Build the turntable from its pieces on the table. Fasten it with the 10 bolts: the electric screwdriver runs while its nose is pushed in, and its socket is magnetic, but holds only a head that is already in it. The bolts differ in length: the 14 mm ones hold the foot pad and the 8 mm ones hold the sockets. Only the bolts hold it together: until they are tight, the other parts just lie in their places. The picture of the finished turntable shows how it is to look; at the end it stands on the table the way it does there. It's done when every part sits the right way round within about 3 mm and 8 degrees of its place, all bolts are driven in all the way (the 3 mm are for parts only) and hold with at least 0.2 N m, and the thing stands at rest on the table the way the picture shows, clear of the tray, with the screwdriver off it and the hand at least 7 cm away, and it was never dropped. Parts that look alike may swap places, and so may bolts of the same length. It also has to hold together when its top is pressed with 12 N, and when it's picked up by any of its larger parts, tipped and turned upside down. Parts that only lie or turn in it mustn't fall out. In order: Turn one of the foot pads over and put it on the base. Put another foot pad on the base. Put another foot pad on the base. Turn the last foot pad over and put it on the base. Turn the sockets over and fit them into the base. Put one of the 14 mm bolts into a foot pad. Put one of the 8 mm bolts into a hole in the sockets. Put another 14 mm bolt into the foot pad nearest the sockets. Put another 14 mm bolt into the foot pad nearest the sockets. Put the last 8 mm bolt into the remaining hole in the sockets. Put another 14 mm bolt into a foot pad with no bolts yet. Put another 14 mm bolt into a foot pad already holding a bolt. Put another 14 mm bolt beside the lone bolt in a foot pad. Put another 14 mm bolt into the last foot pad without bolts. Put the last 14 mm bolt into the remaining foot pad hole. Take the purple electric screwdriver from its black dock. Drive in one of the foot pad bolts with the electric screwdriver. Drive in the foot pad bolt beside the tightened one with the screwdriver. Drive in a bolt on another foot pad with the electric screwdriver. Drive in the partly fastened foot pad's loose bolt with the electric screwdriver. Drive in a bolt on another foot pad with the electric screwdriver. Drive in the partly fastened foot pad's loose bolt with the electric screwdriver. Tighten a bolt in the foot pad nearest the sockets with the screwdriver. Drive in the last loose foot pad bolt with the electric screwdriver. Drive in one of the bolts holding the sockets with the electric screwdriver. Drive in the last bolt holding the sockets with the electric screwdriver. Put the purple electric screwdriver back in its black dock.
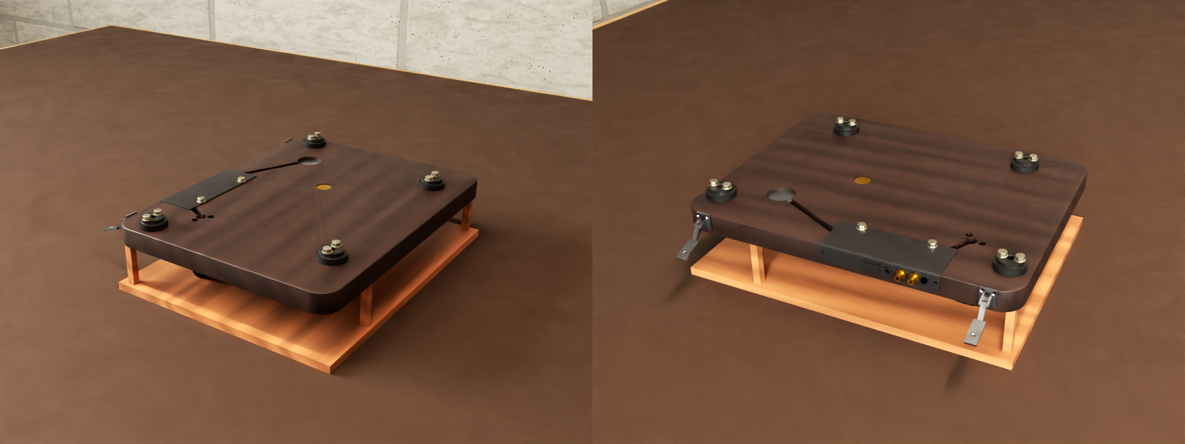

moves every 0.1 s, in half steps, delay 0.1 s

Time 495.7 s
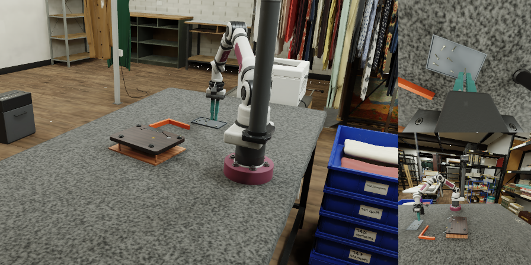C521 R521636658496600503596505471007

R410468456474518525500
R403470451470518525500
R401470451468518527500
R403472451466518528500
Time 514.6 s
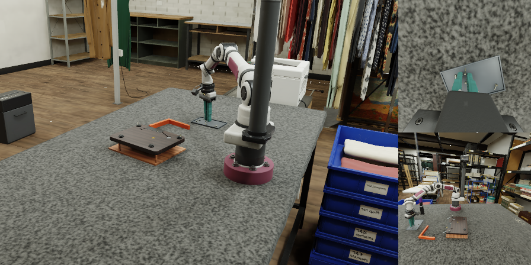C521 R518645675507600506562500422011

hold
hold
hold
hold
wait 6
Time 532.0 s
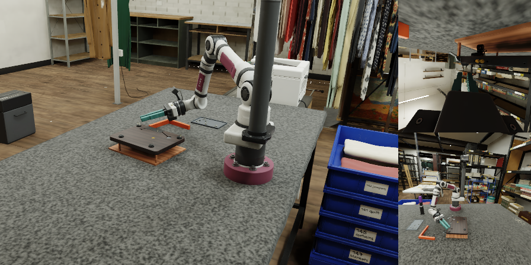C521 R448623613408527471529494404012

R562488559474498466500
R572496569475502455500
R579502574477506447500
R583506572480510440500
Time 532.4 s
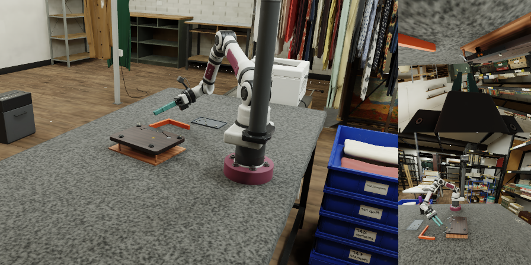C521 R463622626419547465522470407012

R584510569484516436500
R586516567489522435500
R587520565491528433500
R587522565495534432500
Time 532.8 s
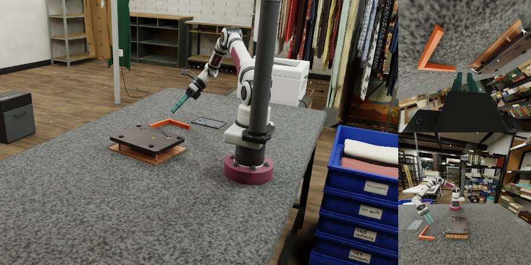C521 R481625640442576469491456410012

R585524563499540431500
R585528561501544433500
R587532561506546436500
R585538559510546440500
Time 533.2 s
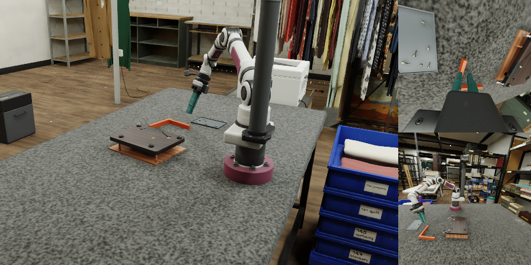C521 R497629652471593479452467419012

R573544553514544447500
R560544543513536457500
R541544530511526470500
R525538516507514481500
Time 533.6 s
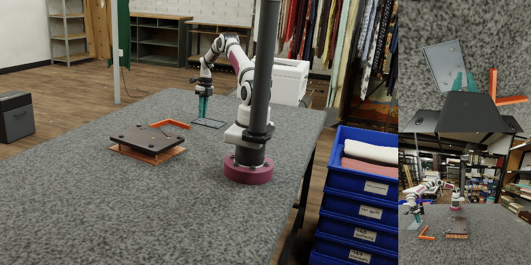C521 R511638661499600491424493435012

R511526506504506489500
R502512502
R500506500
hold
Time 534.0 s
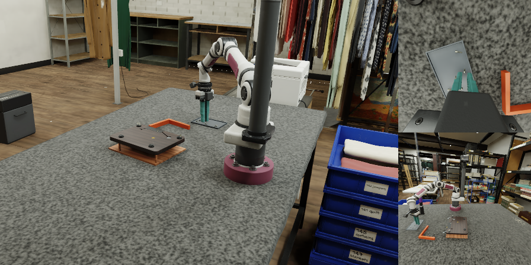C521 R513642663506600493421500439012

hold
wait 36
R500502500
R500504500
R500508500
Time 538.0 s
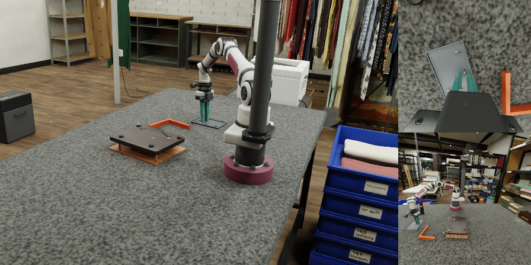C521 R514643663506600493421500439012

R500510500
R500510500
R500508502
hold
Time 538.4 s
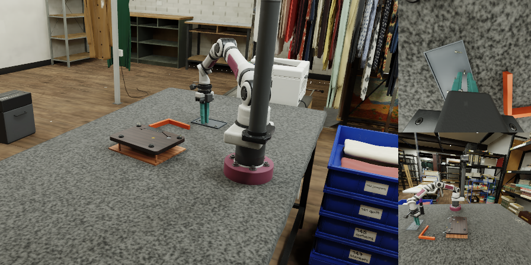C521 R514644663506600493421500439012

R500506502500500500497
R500506502500500500508
R502504502502500500497
hold
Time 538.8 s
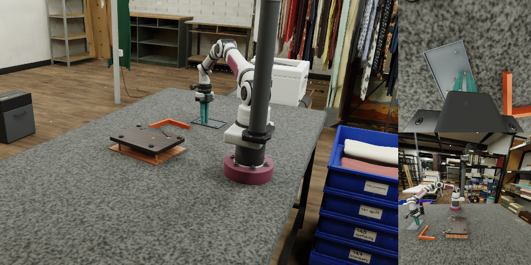C521 R514645663505600492421499439010

hold
hold
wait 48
R500498500
R500494500
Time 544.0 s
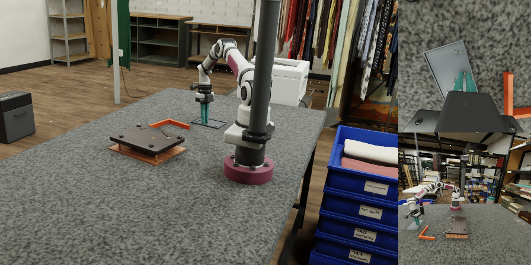C521 R514645663505600493421500439007

R498486498498498502500
R493474493497494505500
R481462483493486509500
R464454467490474514500
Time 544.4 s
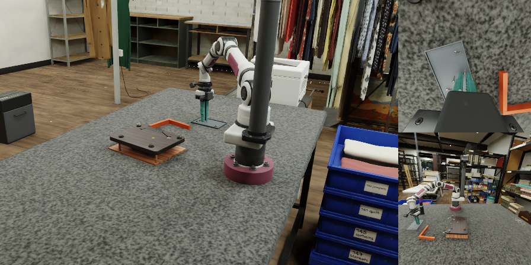C521 R512639661502600491424496435007

R448454454487460522500
R436456441483448533500
R429460435482444541500
R422464430483442545500
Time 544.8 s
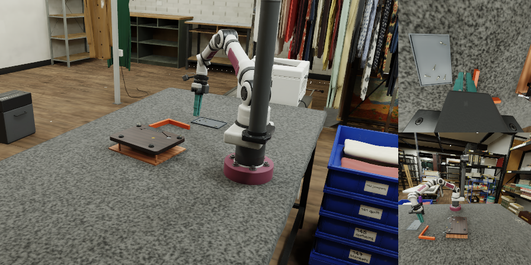C521 R499630650486597480453476415007

R419468426484440549500
R419470424486442553500
R421474424487444557500
R424478421489446558500
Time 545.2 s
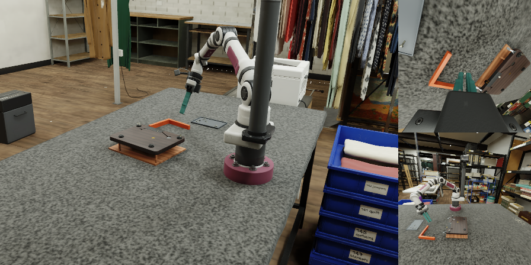C521 R485625637468588464496461408007

R426484421490450562500
R426486419492454566500
R428492420493458568500
R428496420493462570500
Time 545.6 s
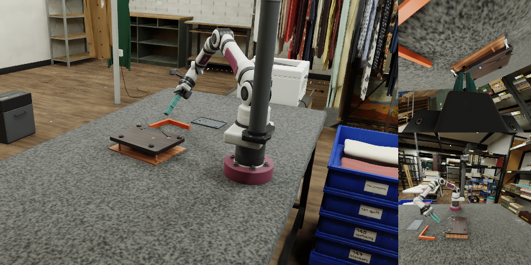C521 R468621618448563443550468419007

R433504426495470568500
R443514436497480557500
R458522452497488543500
R473528470499492529500
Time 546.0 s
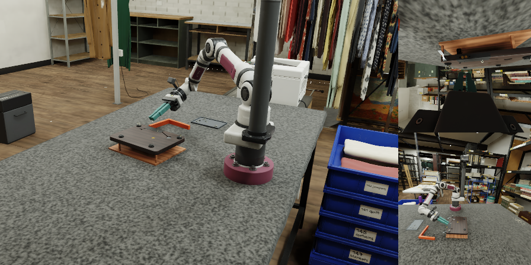C521 R456624605438539432571492430007

R487526484499496516500
R497518492
R500510498
hold
